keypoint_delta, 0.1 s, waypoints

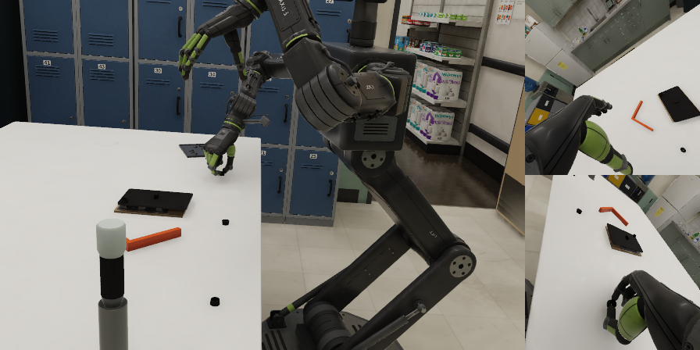R -90 490 1452, 0 100 0, -62 0 -78, 4, tips 18 33 106, 18 60 108, 7 45 63, -10 43 56, -21 41 51. L -87 138 1044, 1 100 0, 98 0 21, 96, tips 15 12 123, 21 -106 124, 4 -106 125, -13 -107 122, -28 -104 102. Base. Camera 507, 2 31 95, 100 -7 0

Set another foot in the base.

R440470460497500496503500504t501505498i501495498m500500501r500500500l501499501 L500500499 B500499501
